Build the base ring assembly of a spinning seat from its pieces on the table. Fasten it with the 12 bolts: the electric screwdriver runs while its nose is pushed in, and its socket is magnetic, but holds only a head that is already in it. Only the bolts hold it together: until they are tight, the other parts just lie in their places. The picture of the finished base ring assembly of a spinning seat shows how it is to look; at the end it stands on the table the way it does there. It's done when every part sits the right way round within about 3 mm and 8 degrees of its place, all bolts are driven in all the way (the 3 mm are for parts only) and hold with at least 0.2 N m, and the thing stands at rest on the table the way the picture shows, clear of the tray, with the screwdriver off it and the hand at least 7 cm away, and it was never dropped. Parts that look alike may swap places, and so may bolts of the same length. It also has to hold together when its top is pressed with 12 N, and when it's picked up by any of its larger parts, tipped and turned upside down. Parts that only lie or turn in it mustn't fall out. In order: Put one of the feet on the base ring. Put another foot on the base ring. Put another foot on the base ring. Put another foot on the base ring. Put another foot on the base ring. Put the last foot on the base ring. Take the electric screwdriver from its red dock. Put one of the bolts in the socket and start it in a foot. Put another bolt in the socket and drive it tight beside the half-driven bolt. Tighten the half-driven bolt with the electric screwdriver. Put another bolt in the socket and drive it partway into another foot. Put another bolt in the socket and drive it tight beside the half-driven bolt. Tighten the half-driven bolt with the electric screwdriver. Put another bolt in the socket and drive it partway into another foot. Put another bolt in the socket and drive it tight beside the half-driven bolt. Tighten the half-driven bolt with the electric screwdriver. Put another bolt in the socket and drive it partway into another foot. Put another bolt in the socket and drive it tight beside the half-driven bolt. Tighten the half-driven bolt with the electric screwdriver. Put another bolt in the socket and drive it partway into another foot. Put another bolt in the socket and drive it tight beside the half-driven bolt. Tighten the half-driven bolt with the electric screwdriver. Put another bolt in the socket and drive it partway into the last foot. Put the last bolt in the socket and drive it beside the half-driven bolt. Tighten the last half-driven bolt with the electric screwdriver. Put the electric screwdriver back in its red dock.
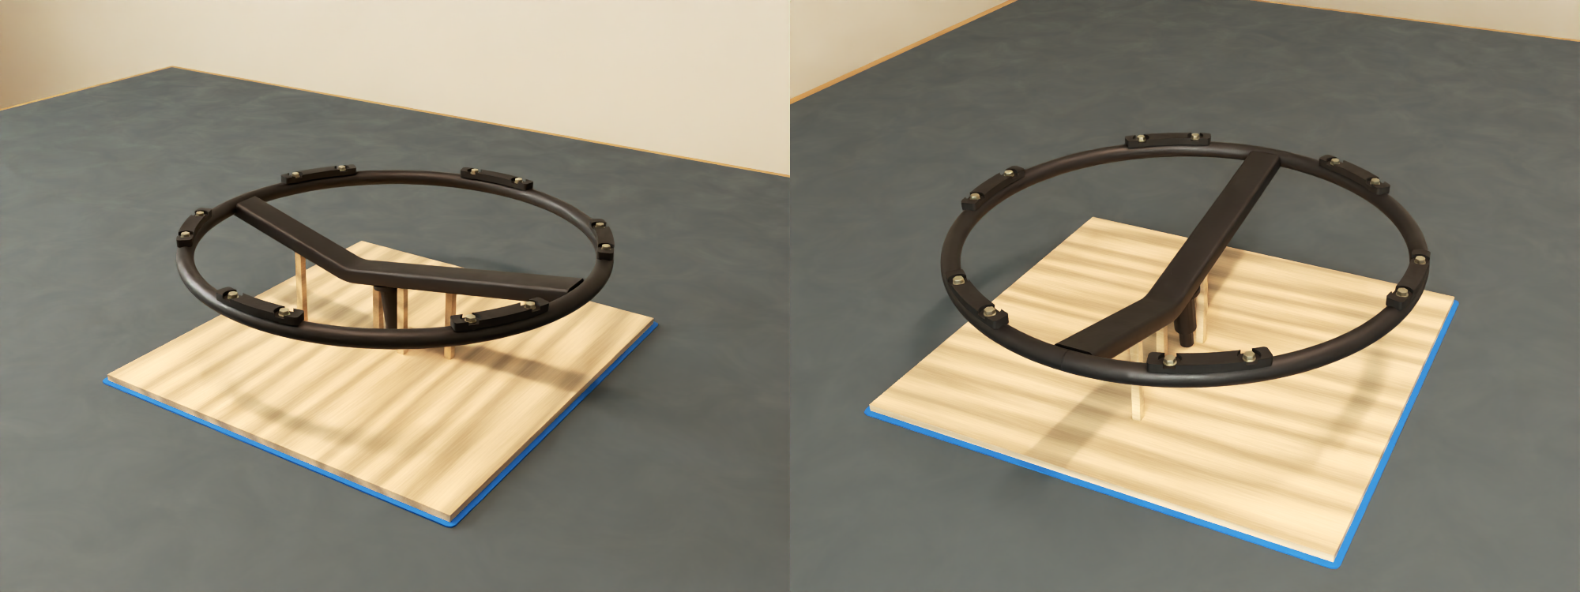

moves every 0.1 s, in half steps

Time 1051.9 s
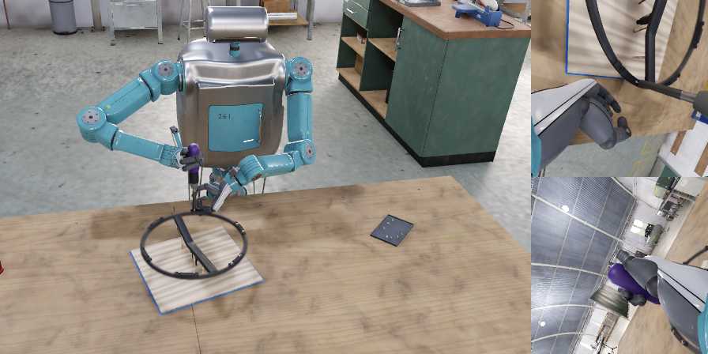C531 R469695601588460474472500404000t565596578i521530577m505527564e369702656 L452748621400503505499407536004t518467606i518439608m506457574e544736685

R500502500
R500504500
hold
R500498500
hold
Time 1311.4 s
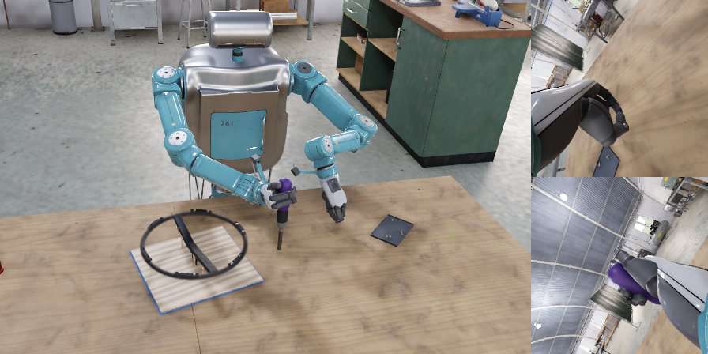C531 R533683538588460475472498404000t567595578i521530577m505528563e446700620 L563740590515598512459495591000t519458605i520445607m506455563e590702665

L456482492496536495500
L455482494494536494500
L455484494493536492500
L455486494493536492500e499490493
L455486494491534491500
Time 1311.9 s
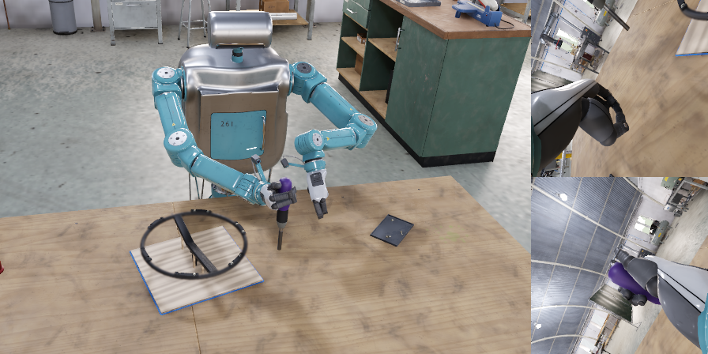C531 R533683538588460475472498404000t567595578i521530577m505528563e446700620 L552736588524597500491502600000t519458605i520445607m506455563e589701663

L458486493491534488500
L458486493491534488500
L462486495489532487500
L465488497487530486500
L467492498486530483500
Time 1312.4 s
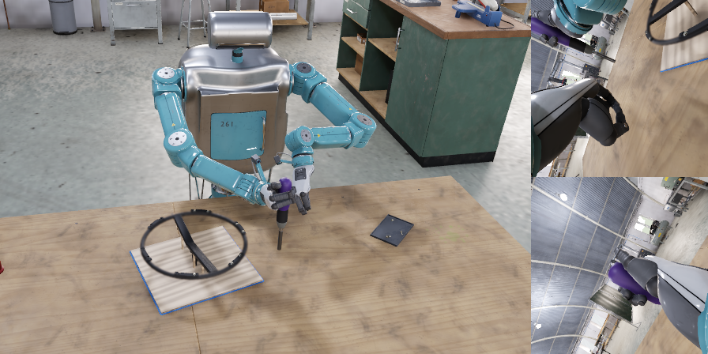C531 R533683538588460475472498404000t567595578i521530577m505528563e446701620 L542732585534592482522511597000t519458605i520445607m506455563e589700662

L469494499486530483500
L471492498484528482500
L476496498484526480500
R501498503 L476498498485526478500
R504498509500498500500 L478500499483524477500
